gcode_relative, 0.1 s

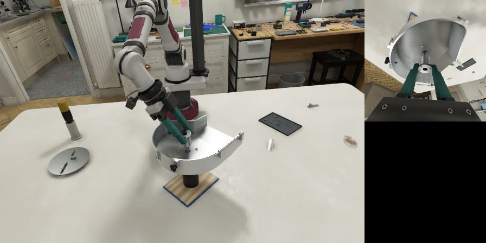R 457 26 210, 1 46 -89, -92 35 17, 35. Camera 993 50 613, -83 -4 -56, 1 100 -9

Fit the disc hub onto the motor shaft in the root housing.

G91 G1 X-2.2 Y0.3 Z0.6 A-0.6 B-1.3 C-0.1 S25.0
